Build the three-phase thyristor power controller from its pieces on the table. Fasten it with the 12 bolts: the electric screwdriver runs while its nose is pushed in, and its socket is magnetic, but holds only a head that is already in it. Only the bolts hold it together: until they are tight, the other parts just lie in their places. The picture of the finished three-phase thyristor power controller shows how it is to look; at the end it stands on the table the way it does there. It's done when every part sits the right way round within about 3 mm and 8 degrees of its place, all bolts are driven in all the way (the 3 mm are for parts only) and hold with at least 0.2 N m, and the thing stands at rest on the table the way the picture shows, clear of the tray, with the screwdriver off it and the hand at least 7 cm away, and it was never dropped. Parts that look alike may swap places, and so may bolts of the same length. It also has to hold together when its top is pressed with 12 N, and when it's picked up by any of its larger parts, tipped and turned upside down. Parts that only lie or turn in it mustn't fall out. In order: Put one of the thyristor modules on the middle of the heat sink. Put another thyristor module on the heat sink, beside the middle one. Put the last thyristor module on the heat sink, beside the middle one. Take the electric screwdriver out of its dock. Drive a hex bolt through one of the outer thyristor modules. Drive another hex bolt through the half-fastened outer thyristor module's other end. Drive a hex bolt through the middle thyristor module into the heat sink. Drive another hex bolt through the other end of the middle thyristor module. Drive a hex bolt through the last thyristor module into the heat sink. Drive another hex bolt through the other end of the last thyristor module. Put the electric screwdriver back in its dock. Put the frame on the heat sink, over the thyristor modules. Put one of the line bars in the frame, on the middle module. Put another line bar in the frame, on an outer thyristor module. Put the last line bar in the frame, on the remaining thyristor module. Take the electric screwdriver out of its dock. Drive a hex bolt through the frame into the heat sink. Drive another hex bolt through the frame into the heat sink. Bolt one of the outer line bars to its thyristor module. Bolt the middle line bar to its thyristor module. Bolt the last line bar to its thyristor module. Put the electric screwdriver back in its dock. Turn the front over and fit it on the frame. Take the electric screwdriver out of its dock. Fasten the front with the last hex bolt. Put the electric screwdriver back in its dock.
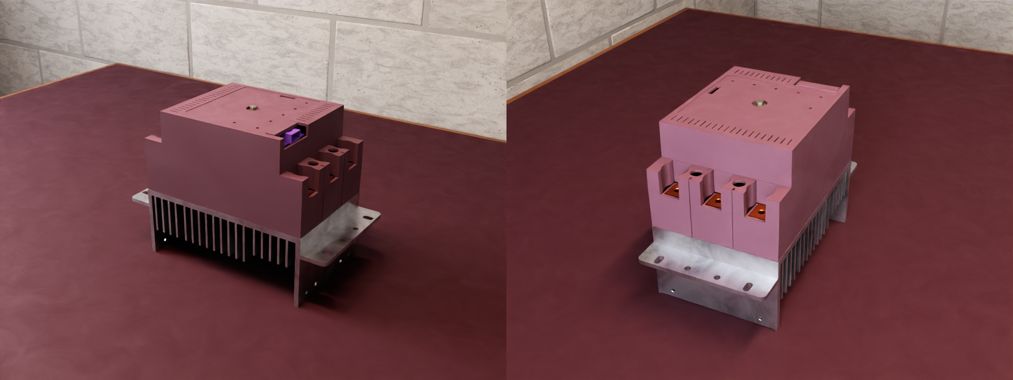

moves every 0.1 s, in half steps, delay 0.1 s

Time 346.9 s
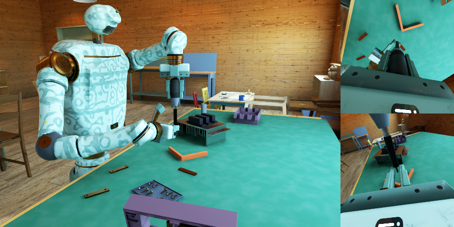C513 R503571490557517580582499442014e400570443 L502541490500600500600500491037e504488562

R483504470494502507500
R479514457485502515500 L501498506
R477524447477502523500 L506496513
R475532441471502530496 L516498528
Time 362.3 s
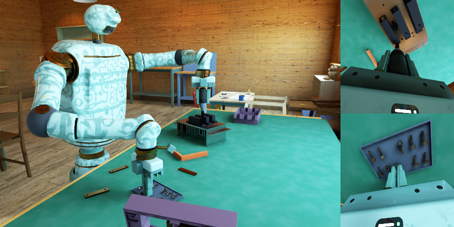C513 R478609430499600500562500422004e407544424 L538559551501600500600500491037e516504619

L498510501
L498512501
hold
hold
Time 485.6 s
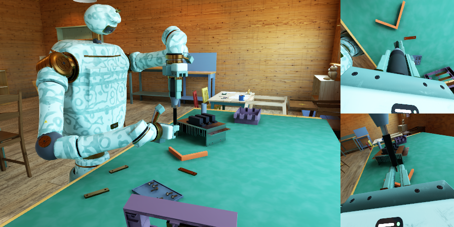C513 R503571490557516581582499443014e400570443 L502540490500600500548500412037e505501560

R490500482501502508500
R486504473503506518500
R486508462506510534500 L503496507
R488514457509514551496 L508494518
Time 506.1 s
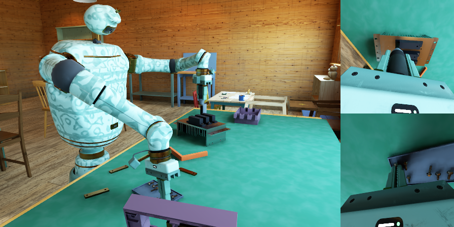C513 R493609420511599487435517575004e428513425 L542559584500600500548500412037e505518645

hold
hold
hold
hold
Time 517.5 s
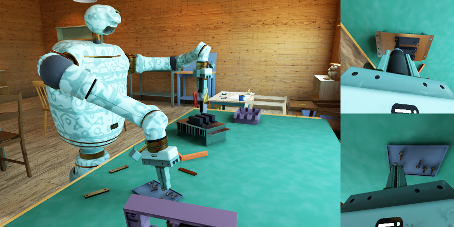C513 R493600428518598498416517551004e422509422 L541549582500600500549500413037e506513643

R505480548511430480500 L466464436500488500500
R503480549507430475500 L460470421500484500500
R503478549505432472500e469514489 L456478412500482500500
R504478546504432470500 L455484410500482500500
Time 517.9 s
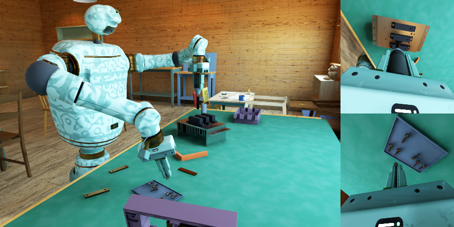C513 R494595438530594517405530504004e413513418 L533542567500600501559501419037e511507635

R505478548504434468500 L456486412497482499500
R503476549499436463500 L457486410497482499500
R503476549498438460500 L456486408498482501500
R503478547497440458500 L454488407500482500500
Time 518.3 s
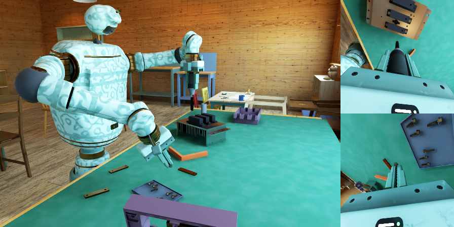C513 R496590449541584535426553460004e407517417 L524540547500600501569500428037e516501619

R504478546496440456500 L454492407500482500500
R504476546494442450500 L454492407497482499500
R503476547493446449500 L454492409497482499500
R503474547492450447500 L457492410498482501500e490490411
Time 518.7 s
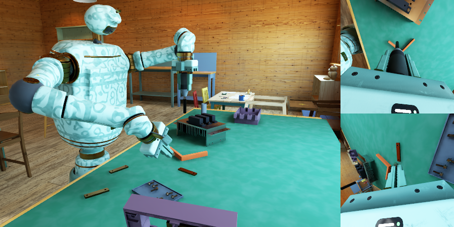C513 R497585459549570552472569433004e402524417 L513538526500600501579500439037e517495600

R503474547491452443500e485536506 L457492410498482501500
R504474546490456441500 L456494408497482499500
R503472547488458437500 L455492410497484499500
R502474545488462436500 L459492420497486499500
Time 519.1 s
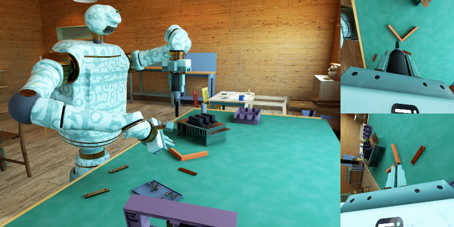C513 R498580469554552566527563428004e399532418 L503537506500600501587500450037e512491579

R503474542489466435500 L468490435497488499500
R502474545489470433500 L479494457498492501500
R503474547487474434500e498552525 L487496475498494501500
R507476547487478440500
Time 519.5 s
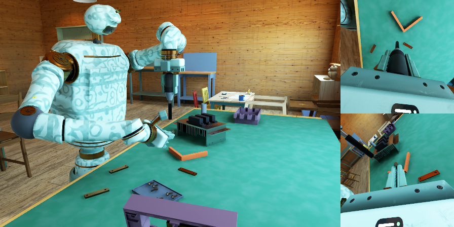C513 R499574478557531576569531435004e397544422 L497536493500600500590500457037e506489565

R511482545491484449500
R511490541494490466500
R512496534496496480500 L500498500
R510500524498498490500
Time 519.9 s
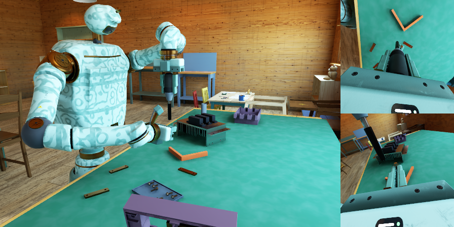C513 R502571488557517581582502442004e399554428 L497536493500600500591500458037e505489564

R506500515
R502500506
hold
hold
hold
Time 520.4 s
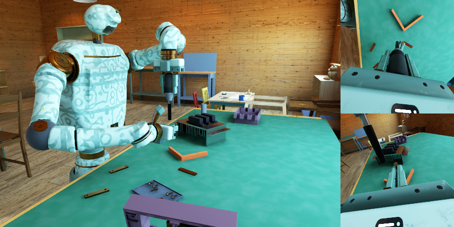C513 R503571490557516581582499443004e401556430 L497536493500600500591500458037e505489564

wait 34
L500496500500502500500
L503498497500504500500
L510500493500506500500
L519504489502510499500
L523506488501512497500
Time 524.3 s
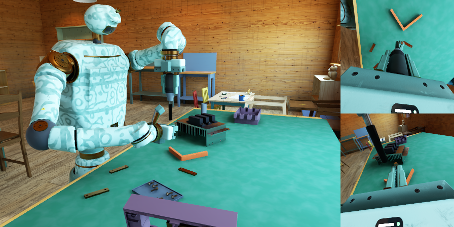C513 R503571490557516581582499443004e401556430 L498537492500600500590500456037e505490563

L518504490499510498500
L509502496500506500500
R498496501 L502500499
L500498500
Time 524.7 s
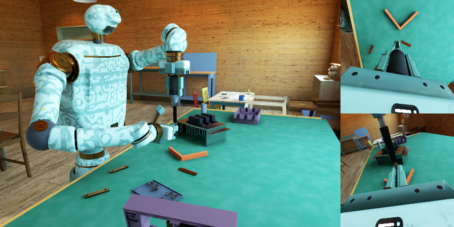C513 R503571490557516581582499443004e401556430 L502538490500600501586500449037e504493561

hold
hold
hold
hold
hold
hold
hold
hold
L498498501
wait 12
L498498501
L498502501
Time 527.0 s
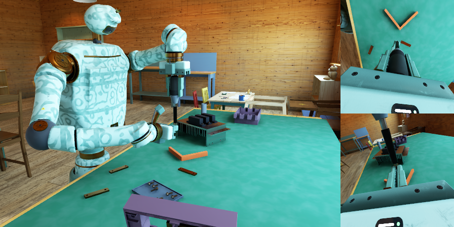C513 R503571490557516581582499443004e401556430 L502539489500600501586500449037e504493561

L499504498500502500500
L500502500500510500500
L498502501500518500500
L498500501498524501500
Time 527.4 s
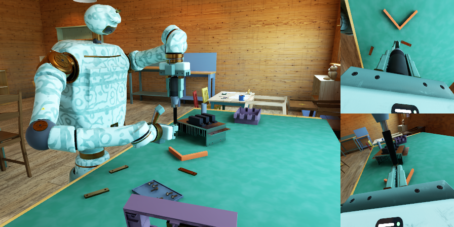C513 R503571490557516581582500443004e401556430 L502540489500600501583500445037e504494560

L498500501500530500500
L498500501500532500500
L496500502498530501500
L496498502498524501500
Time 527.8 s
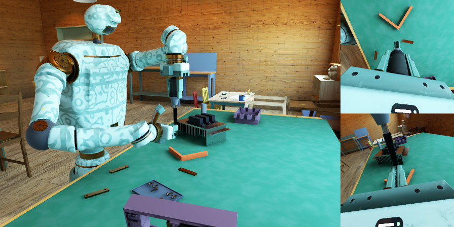C513 R503571490557516581582499443004e401556430 L502540489501600501569500427037e505496560

L498496501500516500500
L498496501501508502500
hold
hold
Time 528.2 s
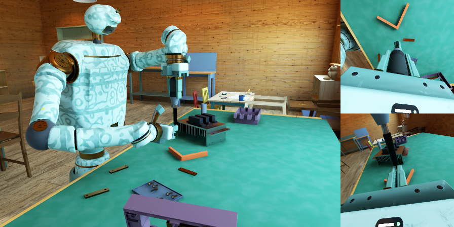C513 R503571490557516581582499443004e401556430 L502540489501600501561500421037e505497560

hold
hold
hold
R501500502
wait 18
R498500501500500500514
R498500501500500500510
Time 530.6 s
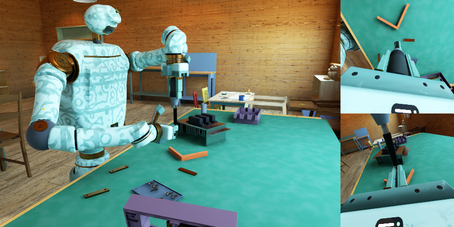C513 R503571490557516581582499443004e401556430 L502540489501600501561500421037e505497560

hold
R497496497
R492494491498502501500
R484492478497502508500
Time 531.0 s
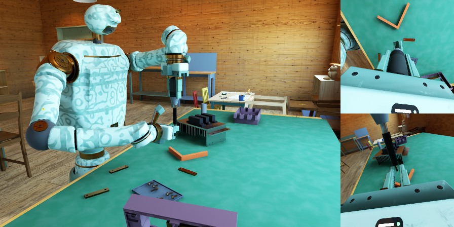C513 R503571490557516581582499443014e401556430 L502540489500600501561501421037e505497560

R477490466494504516500e480454467
R471484458487506525500 L504498509
R466480451483510536500 L512498519
R463478449481516543500 L525500537
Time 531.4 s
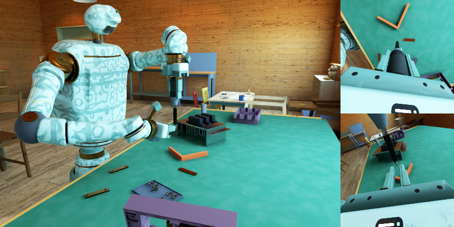C513 R498569483557527578580506440014e396546423 L502540490500600501561500421037e505498561

R461478449478520546500 L537502556
R461478449477522547500 L546502572
R460476447476522545500 L553502582
R460474447475524543500 L557502587
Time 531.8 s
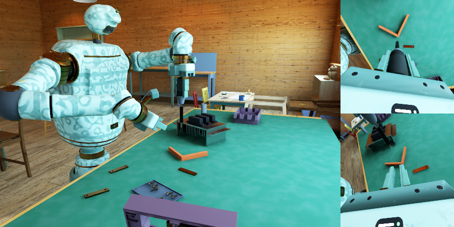C513 R490564471553557563565521427014e391527416 L510541501500600500561500421037e511499572

R462474447473528544500 L559500586e523518579
R461474445472530542500 L559500586
R459474446471532539500 L559504586
R456472447470532537500 L557502587500500500500
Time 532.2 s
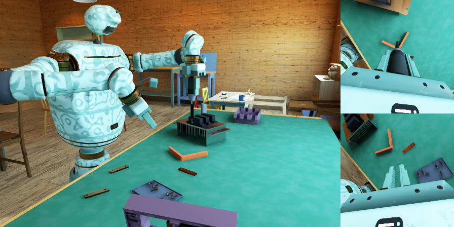C513 R481559459541582539540523411014e389516414 L524542520500600500561500421037e517503590

R456472449469532535500 L557500587
R462474453471532530500 L560500585
R468476457473528524500 L560502583
R475482467482520519500 L557502582
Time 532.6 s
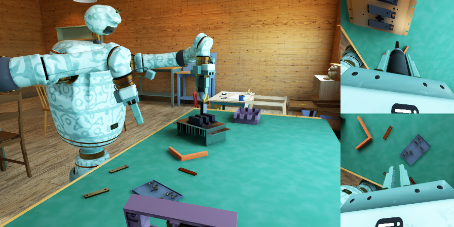C513 R471553448525596512511509401014e390509414 L537543539500600500561500421037e518505606

R483488481488510512500 L554504581
R492494491492504508500 L553506577
L549506573
R498500501500500500500 L537510556
